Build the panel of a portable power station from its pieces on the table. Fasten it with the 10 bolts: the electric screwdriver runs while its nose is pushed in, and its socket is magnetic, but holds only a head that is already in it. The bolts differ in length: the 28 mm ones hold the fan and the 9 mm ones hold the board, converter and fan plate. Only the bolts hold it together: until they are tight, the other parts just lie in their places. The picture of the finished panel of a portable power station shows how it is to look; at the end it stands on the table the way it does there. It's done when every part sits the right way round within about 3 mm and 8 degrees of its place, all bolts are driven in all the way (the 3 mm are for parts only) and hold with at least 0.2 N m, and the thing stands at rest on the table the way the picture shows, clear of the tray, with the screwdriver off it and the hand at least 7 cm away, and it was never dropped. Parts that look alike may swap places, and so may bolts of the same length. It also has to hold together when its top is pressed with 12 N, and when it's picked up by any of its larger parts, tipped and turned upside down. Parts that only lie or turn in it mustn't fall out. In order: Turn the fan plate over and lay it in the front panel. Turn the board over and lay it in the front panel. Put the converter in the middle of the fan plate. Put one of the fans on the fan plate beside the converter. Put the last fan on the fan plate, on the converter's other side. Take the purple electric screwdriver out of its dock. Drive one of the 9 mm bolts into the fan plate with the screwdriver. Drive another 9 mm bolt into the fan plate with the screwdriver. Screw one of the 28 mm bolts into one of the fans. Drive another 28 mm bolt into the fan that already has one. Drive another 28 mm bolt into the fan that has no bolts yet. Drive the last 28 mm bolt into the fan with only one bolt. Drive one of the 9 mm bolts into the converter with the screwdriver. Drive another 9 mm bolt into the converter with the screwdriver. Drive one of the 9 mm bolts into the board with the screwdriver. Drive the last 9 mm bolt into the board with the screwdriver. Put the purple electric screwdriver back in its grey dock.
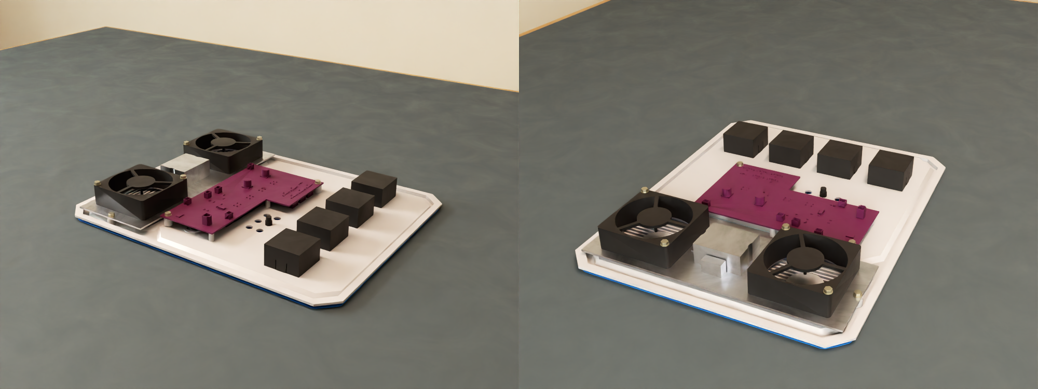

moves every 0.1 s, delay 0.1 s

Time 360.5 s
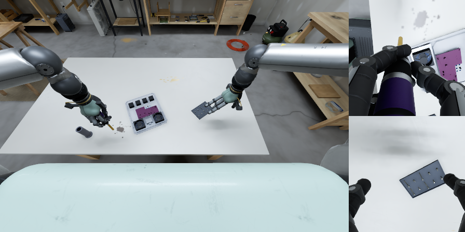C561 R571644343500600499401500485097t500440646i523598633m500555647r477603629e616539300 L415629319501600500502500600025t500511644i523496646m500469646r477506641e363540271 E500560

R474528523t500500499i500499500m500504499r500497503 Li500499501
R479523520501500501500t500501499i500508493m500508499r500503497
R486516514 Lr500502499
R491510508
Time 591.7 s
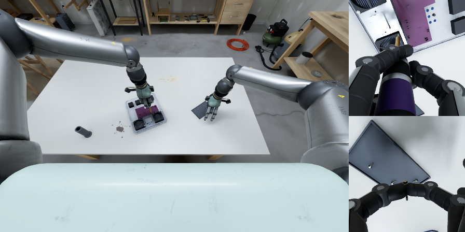C561 R559669356487599504480502402000t500491629i523578645m500505630r477578645e613571300 L463645357504600507502493600024t500509644i523499647m500467646r477510640e409532314 E500560

R495496489494535504500 L499498498i500501500
R494497489493535504500 L503498498
R494498488492535505500 L502499499
R494498489492535504500 L498499501i500502499
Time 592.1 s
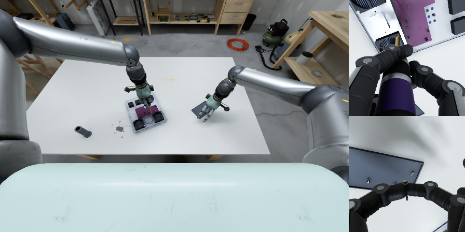C561 R556668351482598503433490426000t500491629i523578645m500505630r477578645e616573296 L463644356504600507502493600024t500509644i523498647m500467646r477510640e409532314 E500560

R494497490492535504500
R493496490492534504500 L499499498
R494496489491534504500 L500500497
R495497489490534504500 L501500498
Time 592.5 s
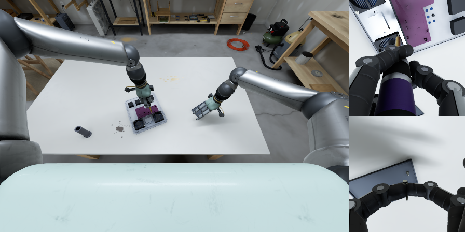C561 R554667347477597501407479471000t500491629i523578645m500505630r477578645e618577293 L463645356504600507502493600024t500509644i523499647m500467646r477510640e409532314 E500560

R494498490490535503500e501504496 Le505499503
R493498490490534503500
R493497490490534503500 L499500499
R494498489489534503500
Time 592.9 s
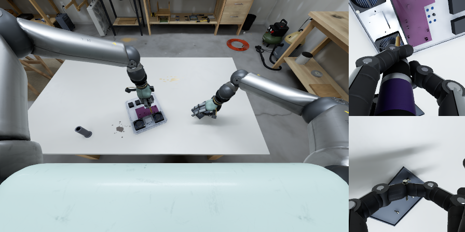C561 R551667343473596500407474525000t500491629i523578645m500505630r477578645e619580290 L463645357504600507502493600024t500509644i523499647m500467646r477510640e410532315 E500560

R494498489488534503500 Li500501500
R494498489488534503500
R494498490488534503500
R493497489488533504500 Li500502499
